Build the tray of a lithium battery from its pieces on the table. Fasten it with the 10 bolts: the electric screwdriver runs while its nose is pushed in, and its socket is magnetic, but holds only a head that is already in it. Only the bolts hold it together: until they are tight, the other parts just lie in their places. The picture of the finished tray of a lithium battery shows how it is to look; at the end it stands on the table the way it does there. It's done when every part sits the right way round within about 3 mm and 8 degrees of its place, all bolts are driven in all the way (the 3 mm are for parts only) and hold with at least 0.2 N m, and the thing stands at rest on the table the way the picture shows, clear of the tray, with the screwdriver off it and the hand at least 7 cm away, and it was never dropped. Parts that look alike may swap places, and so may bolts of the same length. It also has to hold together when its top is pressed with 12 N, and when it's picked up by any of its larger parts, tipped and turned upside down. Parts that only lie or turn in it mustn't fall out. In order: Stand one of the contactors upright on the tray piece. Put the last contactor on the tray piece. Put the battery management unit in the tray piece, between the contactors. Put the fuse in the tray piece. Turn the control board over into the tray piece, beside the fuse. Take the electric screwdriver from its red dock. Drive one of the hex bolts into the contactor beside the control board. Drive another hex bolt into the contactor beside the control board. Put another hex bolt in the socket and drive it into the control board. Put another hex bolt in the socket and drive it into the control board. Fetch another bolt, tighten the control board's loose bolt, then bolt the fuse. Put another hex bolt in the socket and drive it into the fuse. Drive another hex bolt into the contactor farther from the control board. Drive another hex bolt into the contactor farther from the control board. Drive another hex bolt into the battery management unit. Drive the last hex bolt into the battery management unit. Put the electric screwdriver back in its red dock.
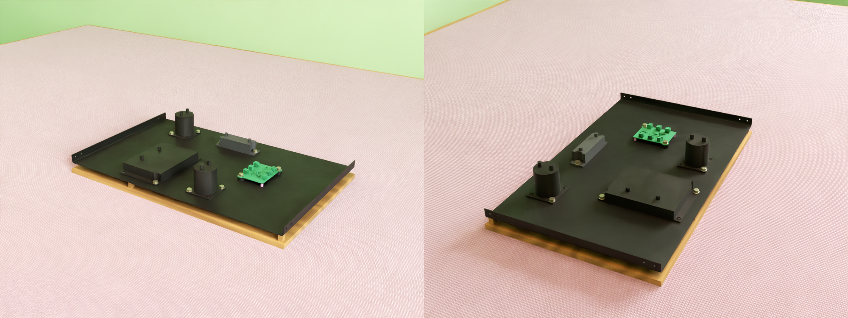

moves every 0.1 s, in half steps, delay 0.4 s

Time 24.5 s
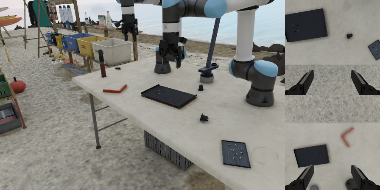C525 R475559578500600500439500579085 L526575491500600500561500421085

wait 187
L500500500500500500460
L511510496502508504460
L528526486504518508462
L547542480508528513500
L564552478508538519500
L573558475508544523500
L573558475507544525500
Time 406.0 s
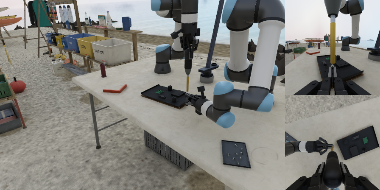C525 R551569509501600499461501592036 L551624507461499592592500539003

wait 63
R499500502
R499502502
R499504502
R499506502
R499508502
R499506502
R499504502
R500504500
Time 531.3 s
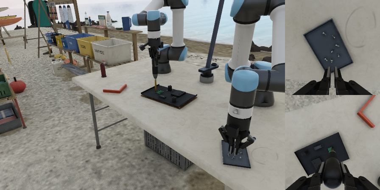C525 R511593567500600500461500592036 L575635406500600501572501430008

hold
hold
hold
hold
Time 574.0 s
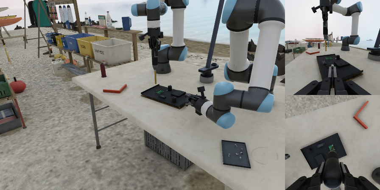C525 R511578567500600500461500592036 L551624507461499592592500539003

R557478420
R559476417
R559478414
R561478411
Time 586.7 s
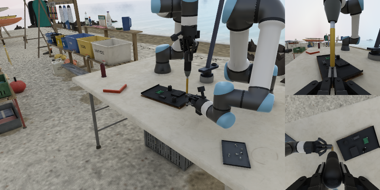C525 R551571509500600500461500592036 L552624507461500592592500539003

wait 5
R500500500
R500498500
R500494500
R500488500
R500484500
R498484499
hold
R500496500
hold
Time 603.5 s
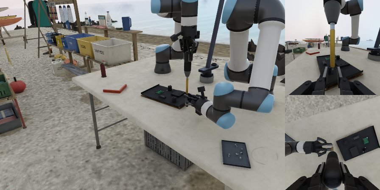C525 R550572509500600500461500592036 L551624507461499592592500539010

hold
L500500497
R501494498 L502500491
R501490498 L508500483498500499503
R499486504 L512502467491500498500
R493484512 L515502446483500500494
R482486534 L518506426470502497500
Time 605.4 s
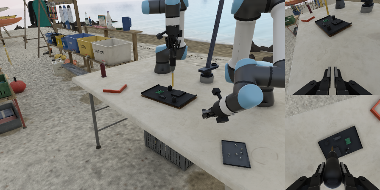C525 R535575546501600499461501592036 L564628456472569567596517522007

R482534531 L522510400449516485500
R489534514 L518514409455514484500
R495530504 L514516421461512486500
R497520500 L511520446471510489500
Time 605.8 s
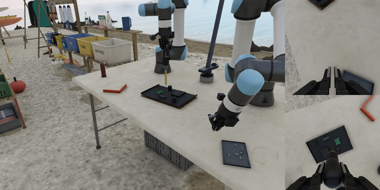C525 R526579565501600499461501592036 L568630433484591539599514507007

R498510499 L506522472482506494500
R498502499 L503514490
hold
R500498500 L499502502
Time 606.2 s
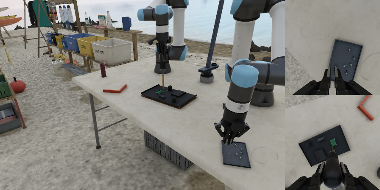C525 R524588569500600500461500592036 L573633412498600506600503492007

hold
hold
hold
hold
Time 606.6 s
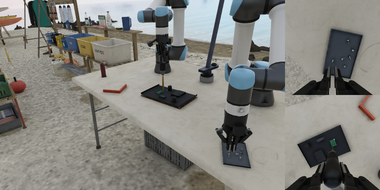C525 R523589569500600500461500592036 L574635410499600501600501491007

hold
hold
hold
hold
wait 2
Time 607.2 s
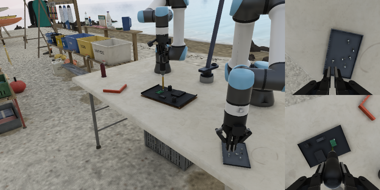C525 R523589569500600500461500592036 L573635410500600501600501491007

hold
hold
hold
hold
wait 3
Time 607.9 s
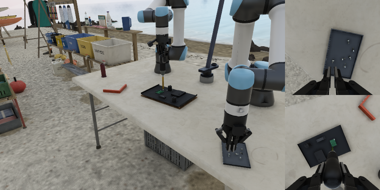C525 R523589569500600500461500592036 L573635410499600501600501491007

hold
hold
hold
hold
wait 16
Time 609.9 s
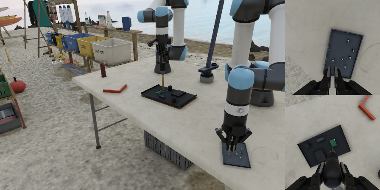C525 R523589569500600500461500592036 L573635410499600501600501491007

hold
hold
hold
hold
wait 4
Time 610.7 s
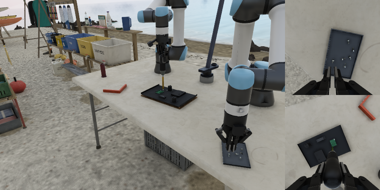C525 R523589569500600500461500592036 L573635410499600501600501491007

hold
hold
hold
hold
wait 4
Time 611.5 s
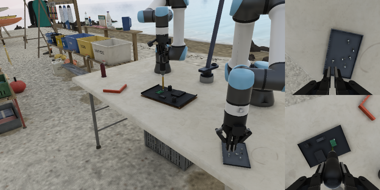C525 R523589569500600500461500592036 L573635410499600501600501491007

hold
hold
hold
hold
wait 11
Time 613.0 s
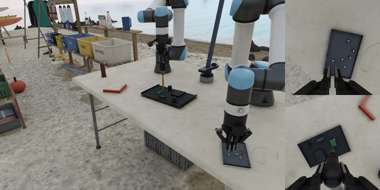C525 R523589569500600500461500592036 L573635410499600501600501491007

hold
hold
hold
hold
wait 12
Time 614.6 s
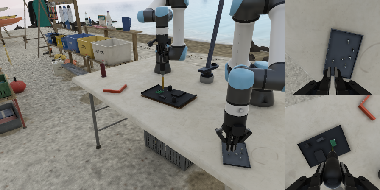C525 R523589569500600500461500592036 L573635410499600501600501491007

hold
hold
hold
hold
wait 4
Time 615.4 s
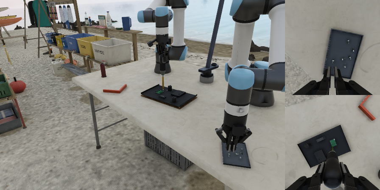C525 R523589569500600500461500592036 L573635410499600501600501491007

hold
hold
hold
hold
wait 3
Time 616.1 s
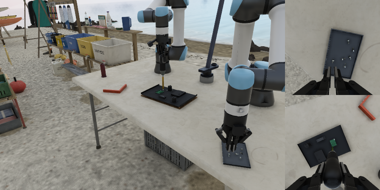C525 R523589569500600500461500592036 L573635410499600501600501491007

hold
hold
hold
hold
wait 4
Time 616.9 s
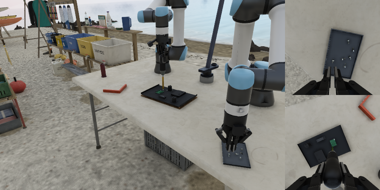C525 R523589569500600500461500592036 L573635410499600501600501491007

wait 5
R500500500 L500504500500504500500
R501502498 L498512499500512500500
R501504498 L497520500500520500500
R500504500 L499524502500524500500
R502504501 L500524500500520500500
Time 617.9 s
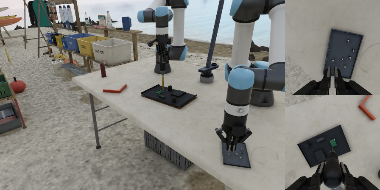C525 R523589569500600500461500592036 L573635410499600501600501490007

R502504501 L498520499500514500500
R500504500 L499514502500508500500
R500504500 L500510500
R500504500 L500508500
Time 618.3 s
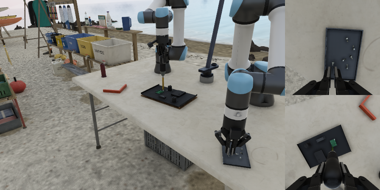C525 R523590569500600500461500592036 L573640410500600501597500475007

L500508500
hold
R500498500
hold
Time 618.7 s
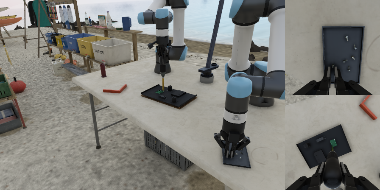C525 R524592569500600500461500592036 L573643410500600501596500470007

hold
hold
hold
hold
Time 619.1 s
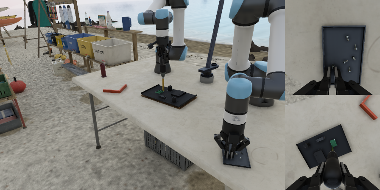C525 R524592569500600500461500592036 L573644410500600501596500471007

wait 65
L500500500500500500493
R499498502
R498498503
R499500502
hold
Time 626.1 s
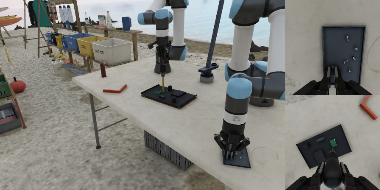C525 R524592569500600500461500592036 L573644410500600501596500471007

R500502500
L500500500500500500507
hold
hold
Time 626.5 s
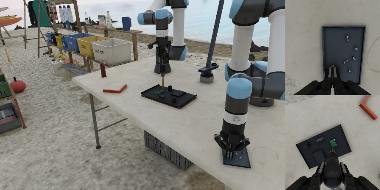C525 R523592570500600500461500592036 L573644410500600501596500471002

hold
hold
hold
hold
